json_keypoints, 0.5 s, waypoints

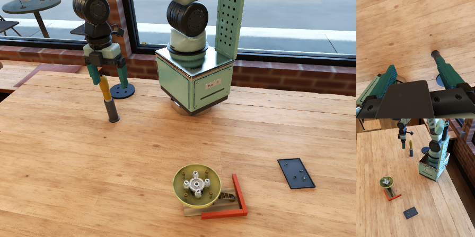R 342 23 262, 2 3 -100, 65 -76 -1, 90. Camera 496 680 667, -39 -63 -67, -83 55 -4
{"arm": {"points": [339.8, 19.2, 382.2, 306.5, 64.3, 262.7, 378.3, -19.2, 261.9]}}

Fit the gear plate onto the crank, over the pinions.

{"arm": {"points": [283.9, -172.0, 375.4, 257.1, -122.9, 255.8, 320.2, -213.1, 255.3]}}
